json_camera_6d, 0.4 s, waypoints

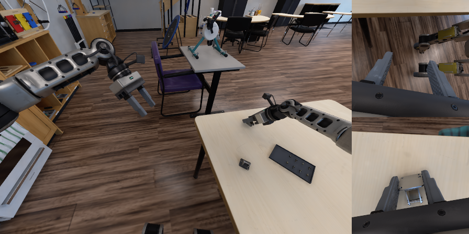R 397 12 689, -28 21 94, 88 -34 34, 39. L -100 -32 441, 56 77 32, -25 52 -82, 61. Base. Head 5 45. Camera 518, 0 -71 -71
{"right": {"position": [0.397, 0.012, 0.689], "rotation": [-0.388, -0.917, 0.091, 0.877, -0.338, 0.341], "gripper": 0.039}, "left": {"position": [-0.100, -0.032, 0.441], "rotation": [0.792, -0.375, -0.482, -0.250, 0.522, -0.816], "gripper": 0.061}, "base": [0.000, 0.000, 0.000], "head": [0.089, 0.785]}

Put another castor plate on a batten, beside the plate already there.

{"right": {"position": [0.397, 0.011, 0.688], "rotation": [-0.388, -0.917, 0.089, 0.878, -0.338, 0.339], "gripper": 0.029}, "left": {"position": [-0.096, -0.032, 0.440], "rotation": [0.793, -0.375, -0.481, -0.242, 0.530, -0.813], "gripper": 0.046}, "base": [0.000, 0.000, 0.000], "head": [0.088, 0.785]}
